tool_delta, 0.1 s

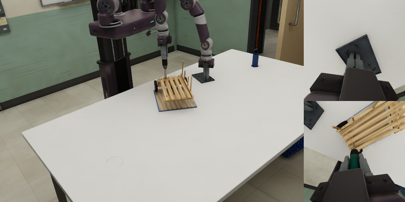R 30 562 1606, 1 100 0, -22 1 -97, 31. L 297 778 1753, 0 100 -1, -95 0 32, 6. Base. Camera 794, -4 47 88, 100 8 0

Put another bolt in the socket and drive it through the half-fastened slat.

R501500501500499500490 L500499500500500500500 B500500500
